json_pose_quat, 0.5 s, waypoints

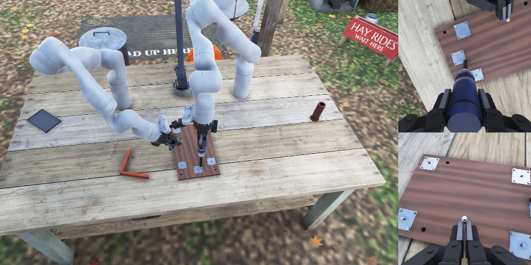R 415 -69 835, -18 63 -75, 97 23 -4, 2. L 521 28 962, 1 1 -100, -96 29 -1, 34. Camera 1171 -114 1844, -61 12 -78, 15 99 3
{"right": {"position": [0.415, -0.069, 0.835], "rotation": [0.287, -0.585, -0.731, -0.202], "gripper": 0.002}, "left": {"position": [0.521, 0.028, 0.962], "rotation": [0.006, -0.596, 0.803, -0.001], "gripper": 0.034}}

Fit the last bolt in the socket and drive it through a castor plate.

{"right": {"position": [0.423, -0.003, 0.809], "rotation": [0.303, -0.566, -0.731, -0.232], "gripper": 0.000}, "left": {"position": [0.520, 0.028, 0.957], "rotation": [0.007, -0.596, 0.803, -0.003], "gripper": 0.000}}
